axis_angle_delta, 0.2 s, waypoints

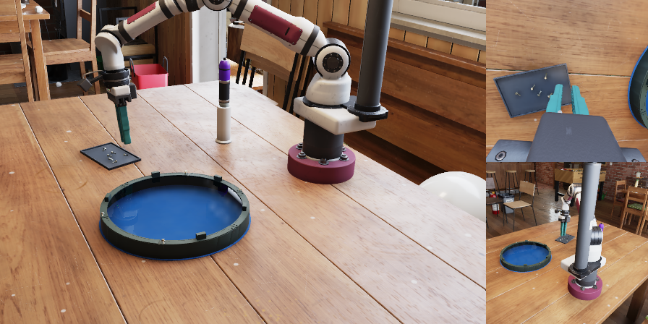R 433 -246 69, -6 11 -99, 1 99 11, 14. Camera 787 1018 585, -44 -80 -41, -88 47 3

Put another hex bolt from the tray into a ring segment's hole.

position: -0.3 -3.2 -1.9; rotation: -0.66 0.06 -0.75 7.5
